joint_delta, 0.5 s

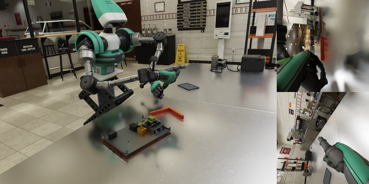R joints 41 35 -21 85 108 -49 51, 620 -115 233, -5 99 15, 91 10 -40, 0, tips 66 95 80, 22 43 75, 5 41 74, -12 39 73, -29 45 75. L joints 102 14 -128 102 -5 -41 63, 531 -93 30, 73 1 -69, -16 98 -15, 0, tips 18 -39 106, 19 -51 108, 7 -45 65, -10 -42 58, -21 -41 53. Torso joints 210. Base. Camera 1034 -1159 484, -51 80 -32, 85 52 -6

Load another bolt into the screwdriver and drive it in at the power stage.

R544401426409496467498500t499500500i500501497m500501496r500501498l500500499 L462488509517524499353501t501497498i500504497m500500500r500500500l501501501 B500500500
